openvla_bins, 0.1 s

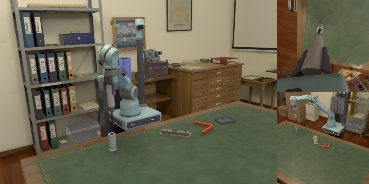R -129 3 1228, 7 96 26, 87 7 -48, 37. Base. Camera 608, -4 -97 -24

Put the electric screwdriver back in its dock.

127 136 129 128 128 128 96 128 128 128
